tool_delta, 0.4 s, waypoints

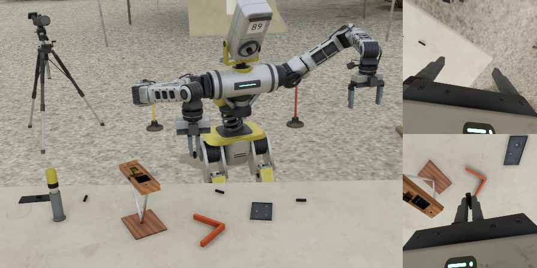R -51 638 1411, 0 100 -4, 100 0 5, 10. L 605 589 1700, 0 100 0, 96 0 28, 110. Base. Camera 922, -2 38 93, 100 4 0

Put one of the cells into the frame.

R500421496504496557498 L500500500 B500500500
